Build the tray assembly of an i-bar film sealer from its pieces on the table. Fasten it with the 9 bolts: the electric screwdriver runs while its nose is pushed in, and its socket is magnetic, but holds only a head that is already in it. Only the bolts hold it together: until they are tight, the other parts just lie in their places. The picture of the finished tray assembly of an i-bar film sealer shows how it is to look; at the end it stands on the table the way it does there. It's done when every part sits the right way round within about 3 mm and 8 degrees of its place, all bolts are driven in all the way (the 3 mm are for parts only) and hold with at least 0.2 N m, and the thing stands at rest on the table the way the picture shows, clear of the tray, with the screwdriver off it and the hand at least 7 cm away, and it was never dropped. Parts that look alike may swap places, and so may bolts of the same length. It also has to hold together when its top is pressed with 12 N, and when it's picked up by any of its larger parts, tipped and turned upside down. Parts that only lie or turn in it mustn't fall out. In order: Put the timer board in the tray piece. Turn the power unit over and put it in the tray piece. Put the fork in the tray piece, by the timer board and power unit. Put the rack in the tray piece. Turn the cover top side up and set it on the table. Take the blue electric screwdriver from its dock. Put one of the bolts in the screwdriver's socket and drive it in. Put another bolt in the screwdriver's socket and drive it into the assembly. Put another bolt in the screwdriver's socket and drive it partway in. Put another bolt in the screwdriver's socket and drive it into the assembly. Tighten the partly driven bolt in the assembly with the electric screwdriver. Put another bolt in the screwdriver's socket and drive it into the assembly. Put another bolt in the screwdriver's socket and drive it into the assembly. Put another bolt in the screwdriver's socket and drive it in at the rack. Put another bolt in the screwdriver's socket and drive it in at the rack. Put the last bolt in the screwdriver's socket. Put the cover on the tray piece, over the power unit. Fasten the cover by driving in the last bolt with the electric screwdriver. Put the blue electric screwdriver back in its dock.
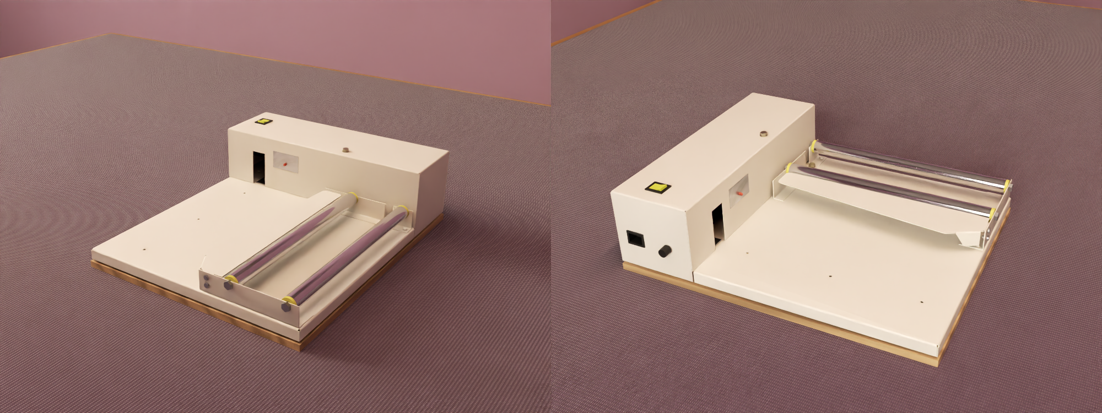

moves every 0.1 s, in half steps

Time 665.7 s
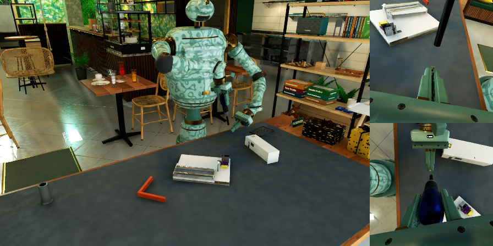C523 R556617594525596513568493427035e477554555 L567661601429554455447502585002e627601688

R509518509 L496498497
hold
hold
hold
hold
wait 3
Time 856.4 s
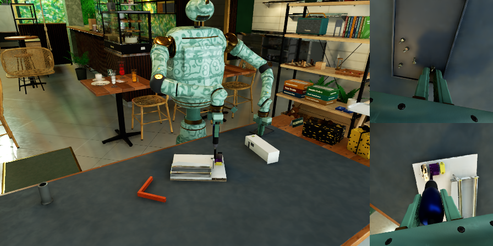C523 R541643550500600499502499400035e468579561 L625686637496600500560502420010e638587694

hold
hold
hold
hold
R500502500 L499500503
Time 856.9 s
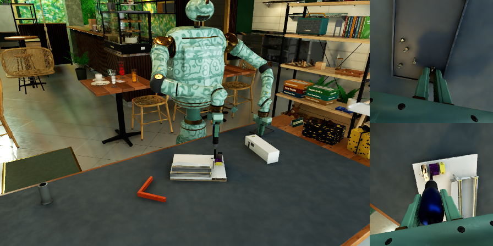C523 R541643550500600499502499400035e468579561 L625686637496600500560502420010e638587694

R500506500 L499500503500500500497
R498510501
R498512501 L500500500500500500497
R498510501
R498512501
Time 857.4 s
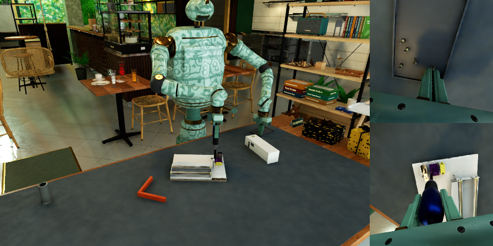C523 R541644550499600499502499400035e469580562 L625686637496600500560502420002e638587694

hold
L500500500
L500500500500500500509
hold
L500496500
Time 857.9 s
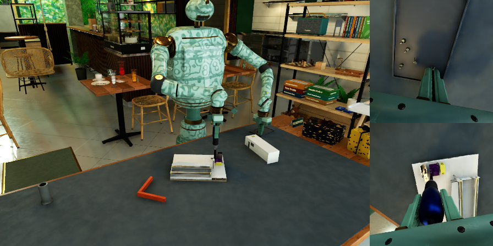C523 R541645550499600499502499400035e469580562 L625686637496600500560502420002e638587694

L500492500
L502482499
L502472499
L500472500
L500478500
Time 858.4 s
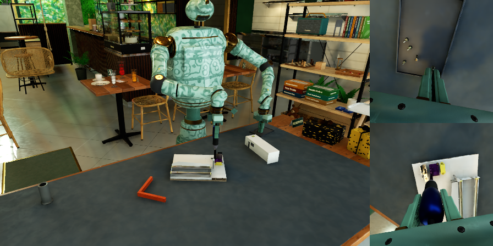C523 R541645550499600499502499400035e469580562 L625682637497600500560502420002e640584695

L500486500
hold
L499500498
hold
hold
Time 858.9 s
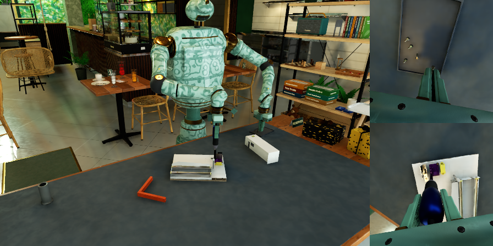C523 R541645550499600499502499400035e469580562 L625680637496600500560502420002e640583696

hold
hold
hold
hold
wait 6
R498504501
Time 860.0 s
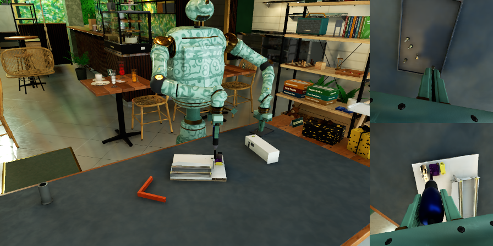C523 R541645550499600499502499400035e469580562 L625680637496600500560502420002e640583696

R500500500
R500496500
R500494500
R500492500
R500488500
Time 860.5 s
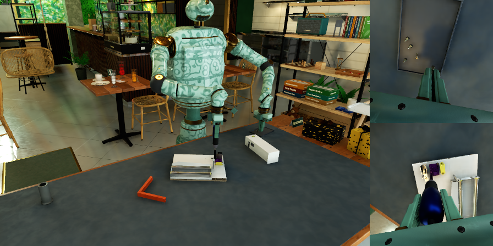C523 R541644550499600499502499400035e469580562 L625680637496600500560502420002e640583696

hold
R500490500
R499494503
hold
hold
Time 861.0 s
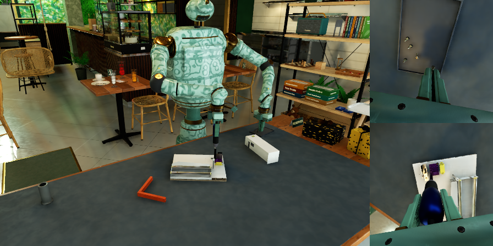C523 R541642550499600499502499400035e468579561 L625680637496600500560502420002e640583696

hold
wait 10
R500496500 L497498499500498500500
R498490501 L494496496499490503500
R495480507501498497500 L484494490497476508500
R488472521502492495500 L473494484496460515500
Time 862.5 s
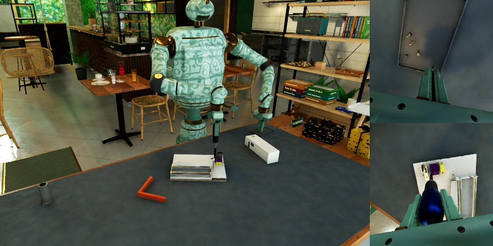C523 R540641551500600499503499400035e467578561 L624679636494600499567503426002e640584696

R483464539505486491500 L461490479496444520500
R480458560507480488500 L453486471498430523500
R479456577507472483500 L450486469500424527500
R484458587507466481500 L449486467501422530500
R495458591507462481500 L446486466505420533500
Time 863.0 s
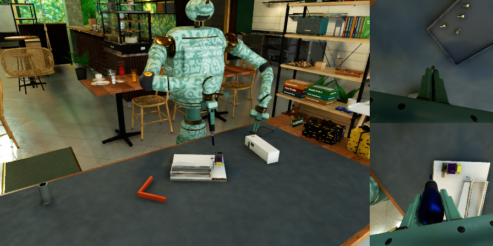C523 R536631565511599504521502402035e455576561 L612677630478597489594518472002e639586696

R513456587505462482500 L447486468508422536500
R533456582503462483500 L449486467512424539500
R553454574501462484500 L450484466515426540500
R564458565498464487500 L448482465517428541500
R568466554497468488500 L446482466521428543500
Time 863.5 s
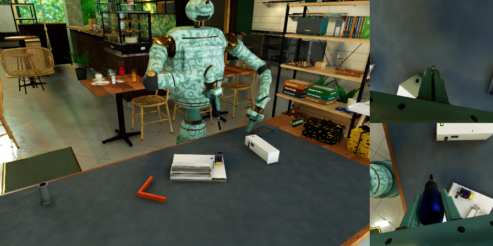C523 R545619588523596513556497417035e462576560 L596672619457587475573550548002e636590694

R563478543496474491500 L446484466523430544500
R550494529497482495500e555514509 L445484469527434547500
R534506519498490496500 L448482470530436548500
R520512508499496498500 L447482468532438549500
R508512503 L444482467533440551500
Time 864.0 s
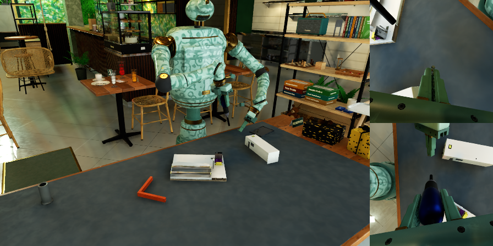C523 R557618595525596514567493426035e475579562 L581667610441572464506548587002e632595691

L446482466536444552500
L449480467538450551500
L456482472533456546500
L464486480527466538500
R500498500 L475490485519478526500
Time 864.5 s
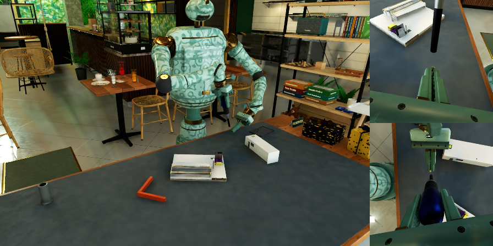C523 R557619595525596514567493426035e475580562 L569662601430557456453510588002e627600688

L487494491511486515500
L494496496505494506500
hold
hold
hold
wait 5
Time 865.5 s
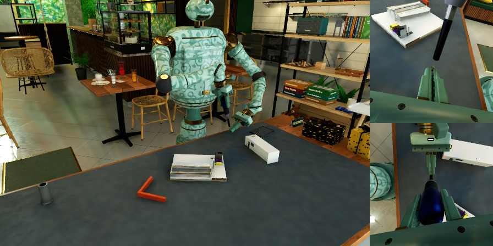C523 R557619595525596514567493426035e475580562 L567661600429555455448501585002e627601687

hold
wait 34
L498498501500500500492
L498496501
L498492501
L497488499
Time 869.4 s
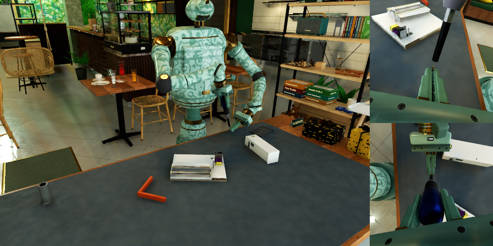C523 R557619595525596514567493426035e475580562 L567660600429555455447501585002e627601687

L497488499
L497488499
L497488499
L497488499
L497490499
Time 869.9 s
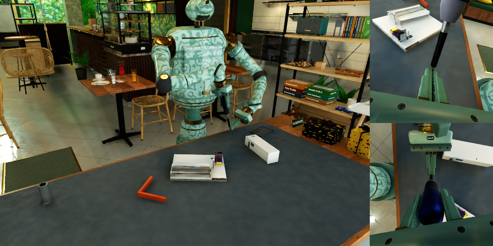C523 R557619595525596514567493426035e475580562 L566658600429555455448501585002e628599687

hold
L500494500e505494497
L500496500
hold
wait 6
L497498499
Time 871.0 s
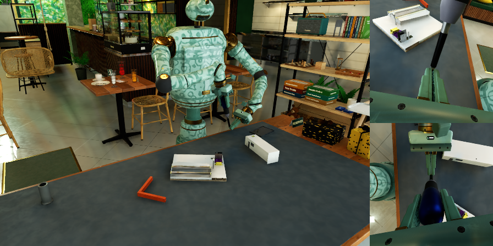C523 R557619595526596514567493426035e475580562 L566657599429555455448501585002e629598686

hold
L502496499
hold
L501496502
R499500503504512503500 L498496505
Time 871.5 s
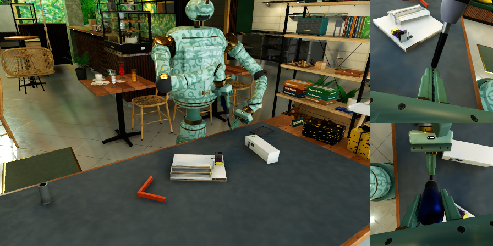C523 R557619595526596514567492426035e475580562 L566657599429555455448501585002e629598686

R499502503507526505500 L496498506
R499502503509534505500 L495498503
R501502502509536505500 L493498499
R501500502509540505500 L496498495
R501500502512542506500 L499496494
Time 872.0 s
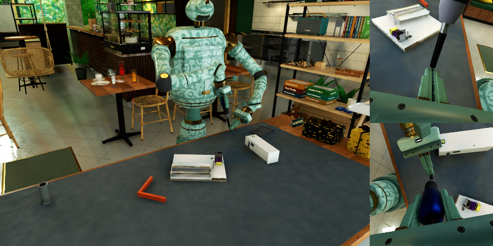C523 R557619595525596513542502409035e475578561 L565657600429555456447501585002e629599686

R502500504513546505500 L502494495
R500500504514552507500 L504494498
R500500504515556508500 L503494501
R499502503516560510500e502502499 L500494504
R499502503519562511500 L498496505
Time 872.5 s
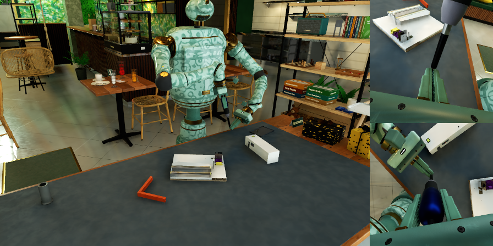C523 R558619595526596513500514401035e475577561 L566657599429555456448501585002e629598686

R499502503519564511500 L497498504
R501500502516562510500 L497500499
R501498502514562511500
R501498502515560508500 L499498498
R500498500514554507500 L501498497
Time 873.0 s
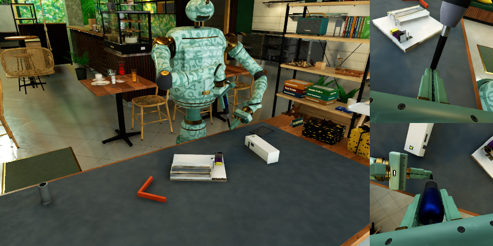C523 R558619594524596513440526424035e476575560 L566657599429555455448501585002e629599686

R500498500506524504500 L500496500
R498500501497488499500
R498500501495480498500
R498500501497490499500
hold
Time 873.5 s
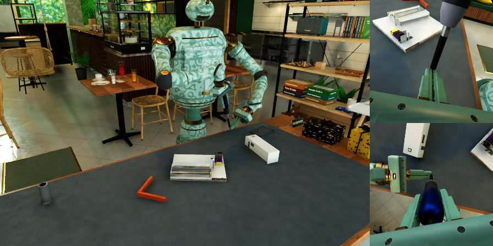C523 R558619594525596514437526427035e476575560 L566657599429555455448501585001e629599686

hold
R501500502500500500500
hold
hold
R498500501
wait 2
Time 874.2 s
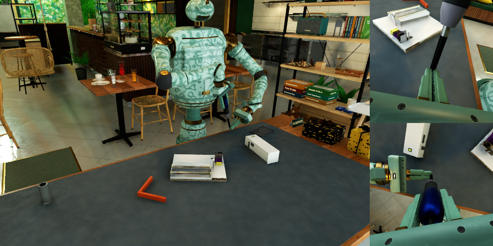C523 R558619594525596514438527426035e476575560 L566657599429555455448501585002e629599686

L498498501500500500514
L498498501500500500510
hold
hold
hold
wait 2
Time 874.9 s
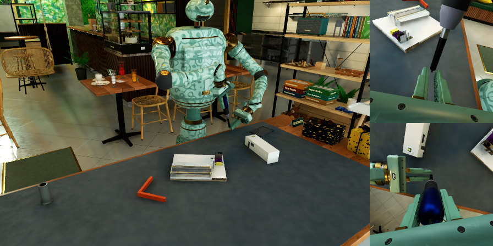C523 R558620594524596514438526426035e476575560 L566657599429555455448501585012e629599686

hold
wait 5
R498494501
R498490501 L501500502
R496484495500498500500 L507502505497502495500
R493480486498496501500 L517506512494508487500
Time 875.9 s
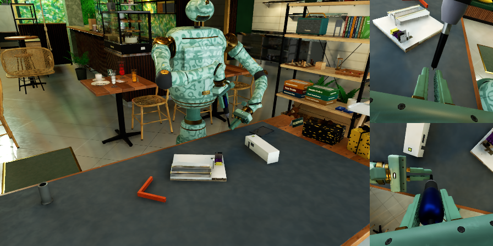C523 R558618594524596514438526426035e476574559 L566657600430556456448503585012e630598686

R491482471496492502500e489490496 L529510524489516477500
R488494452493484503500 L546518536485526463500
R487510435489476505500 L560522547484536452500
R487524417486470507500 L571526557483544446500
R485532408486466507500 L577528559485548445500
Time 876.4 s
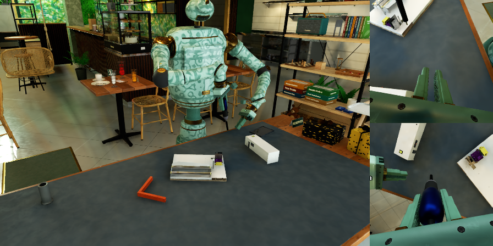C523 R555618582519598511449520416035e472572558 L577661608440570463473526593012e635591691

R484534401486464507500 L579532560487552444500
R485532399485462510500 L579532560490556447500
R487534398485460511500 L580530561494560450500
R488534401487462511500 L581526563496562451500
R488536410489464510500 L580526566500562453500
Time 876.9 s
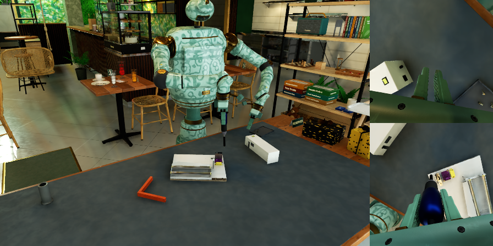C523 R551629554506600504483505402035e474573559 L601671627467592480542533584012e640584696

R488538424491470509500 L579526564506562457500
R491540444492478506500 L578528560510562460500
R496536464494484505500 L570528553510556466500
R498524481 L554526543509544473500
R499512494 L537522531507530483500
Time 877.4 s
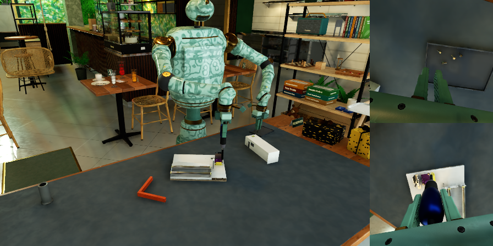C523 R549639541500600499502499400035e479577561 L620678641492600496584509554012e641581699

L519516517505516491500
L506508508502506495500
hold
R500498500
L498500501
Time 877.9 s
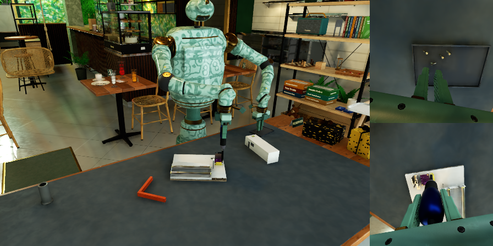C523 R549640540500600499502499400035e479577561 L624681644498600499590502544012e641582699

hold
hold
hold
hold
hold
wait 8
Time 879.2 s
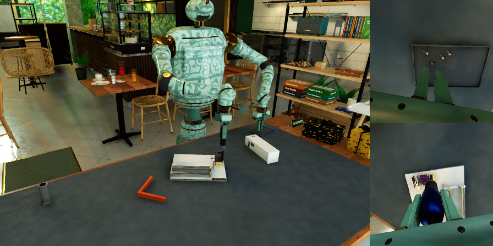C523 R549640540500600499502499400035e479577561 L623681644498600499590502544012e641582699

hold
hold
hold
hold
hold
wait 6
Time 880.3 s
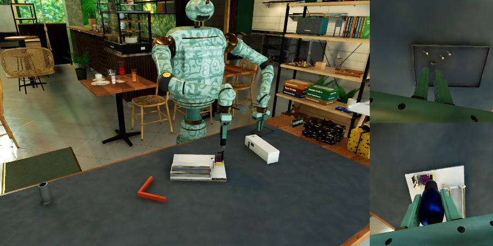C523 R549640540500600499502499400035e479577561 L623681644498600499590502544012e641582699

hold
hold
hold
hold
hold
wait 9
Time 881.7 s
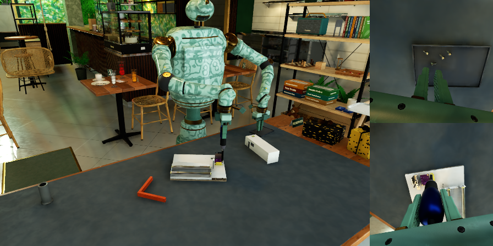C523 R549640540500600499502499400035e479577561 L623681644498600499590502544012e641582699

hold
hold
hold
hold
hold
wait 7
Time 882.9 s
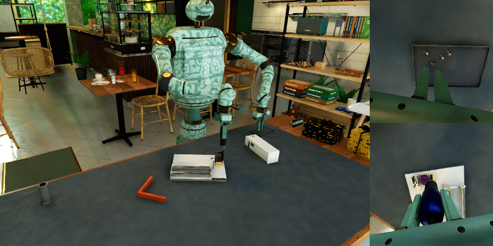C523 R549640540500600499502499400035e479577561 L623681644498600499590502544012e641582699

hold
hold
hold
hold
hold
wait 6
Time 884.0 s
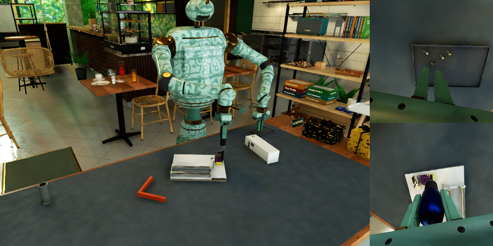C523 R549640540500600499502499400035e479577561 L623681644498600499590502544012e641582699

hold
hold
L500500500500500500505
R500498500 L499502503
R502502499 L498504505
R502504499 L497506508
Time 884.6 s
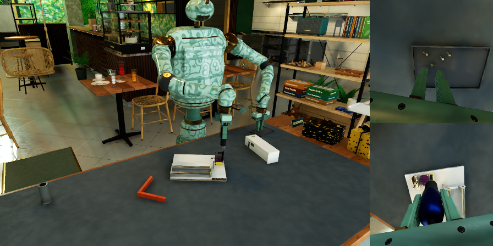C523 R549641540500600499502499400035e479577561 L623682645498600499590502544017e641582699

R500502500 L497506508
R500502500 L497506508
R500504500 L495508509
R500504500 L495508509
R500502500 L496506506
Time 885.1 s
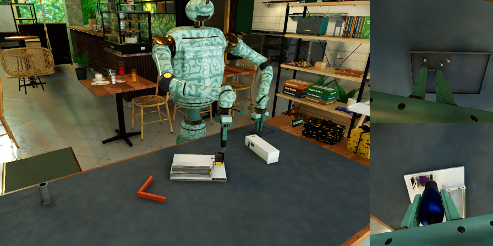C523 R549642540500600499502499400035e480578562 L622684647498600499590502544017e640583700

R498502501 L498506501
R498502501 L497508499
R498502501 L498508501
R500502500
hold
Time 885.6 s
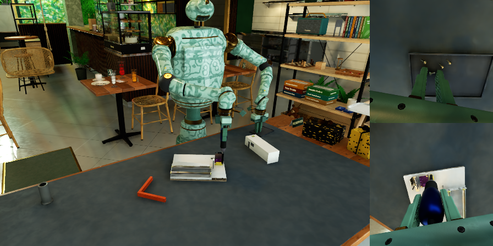C523 R549643539500600499502499400035e480579562 L622685647498600499590502544017e640584699

R500500500
R500502500
R501504502
R501502502 L500500500
R498500501
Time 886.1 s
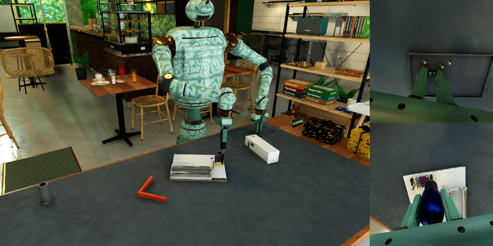C523 R549644540499600499502499400035e480579562 L622685647498600499590502544017e640584699

R498502501
hold
R500498500
hold
hold
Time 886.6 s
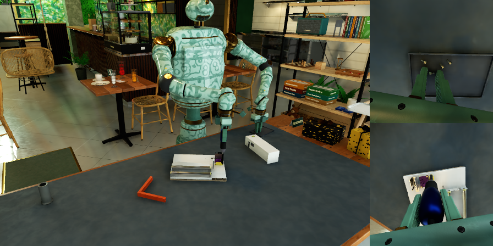C523 R549644539500600499502499400035e480579562 L622685647498600499590502544017e640584699

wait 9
R499502503 L500502500
R499506503 L498502501500500500497
R498510501 L498502501500500500509
R498510501
hold
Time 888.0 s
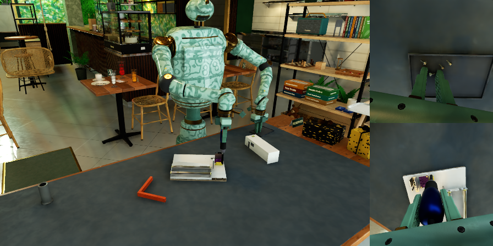C523 R549645540500600499502499400035e480580563 L622686647498600499590502544017e640584699

hold
hold
R496508502 L500498500500500500497
L500498500500500500496
hold
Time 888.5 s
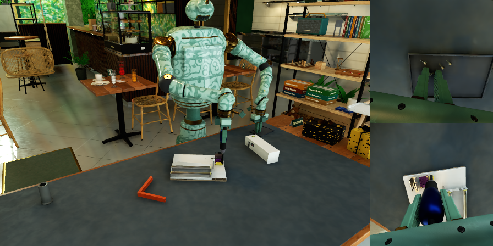C523 R549645540500600498502498400035e480580563 L622686647498600499590502544012e640584699

L500496500500500500497
R498508501 L502492499500510500500
L502488499500524500497
L502490499500542500500
L504498500500560500500
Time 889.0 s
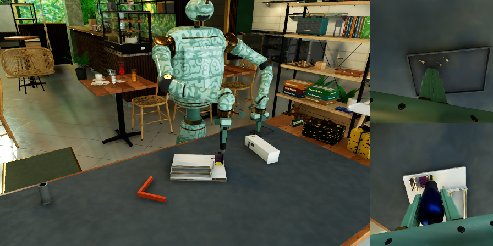C523 R549645540500600499502499400035e480580563 L623684647498600499596502528000e640583699

L504502500500560500500
R500498500500500500500 L497500499500482500500
hold
hold
hold
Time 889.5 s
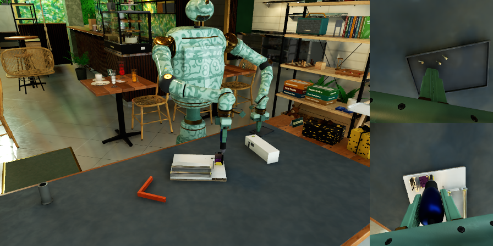C523 R549645540500600499502499400035e480580563 L623684647498600499597502524000e640583699

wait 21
R500500500
hold
R500502500
R500506500
R500510500
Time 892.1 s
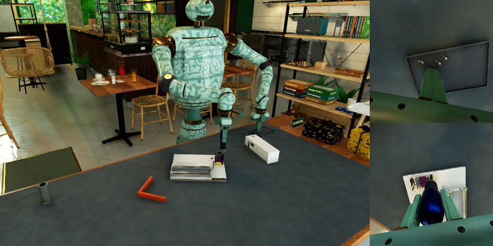C523 R549645540500600499502499400035e480580563 L623684647498600499597502524000e640583699

R500512500
R498514501
hold
hold
hold
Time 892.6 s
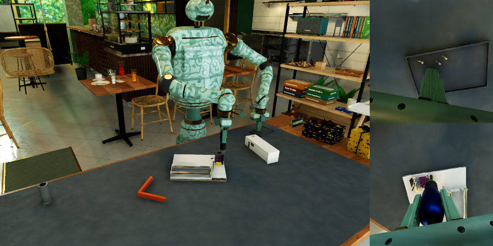C523 R549646540500600499502499400035e480580563 L623684647498600499597502524000e640583699

hold
hold
hold
hold
hold
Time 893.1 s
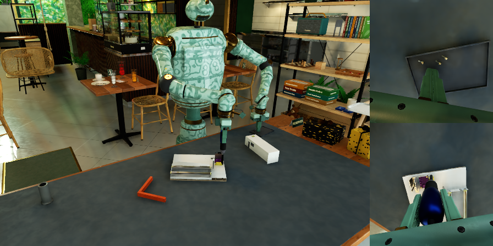C523 R549646540500600499502499400035e480580563 L623684647498600499597502524000e640583699

hold
hold
hold
hold
hold
